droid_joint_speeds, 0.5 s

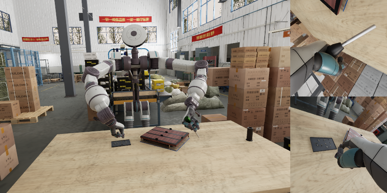R joints 89 25 -120 52 -40 80 52, 705 -198 98, -1 0 -100, -76 65 1, 0, tips 44 95 117, 40 136 150, 8 50 80. L joints 88 53 -117 90 -40 -17 19, 841 310 208, 98 16 -10, -9 85 51, 0, tips 47 -75 129, 29 -49 82, 7 -49 82. Torso joints 567. Base. Camera 1887 -155 630, -97 13 -19, 14 99 -3

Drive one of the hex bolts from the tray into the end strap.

[0.00, 0.00, 0.00, 0.00, 0.00, 0.00, 0.00, 1.00, 0.000, 0.000, 0.000, 0.000, 0.000, 0.000, 0.000, 0.000, 0.000, 0.00, -0.15, -0.01, 0.11, -0.14, 0.35, -0.23, 1.00, 0.000, 0.000, 0.000, 0.000, 0.000, 0.000, 0.000, 0.000, 0.000, 0.000, 0.000, 0.000, 0.000]
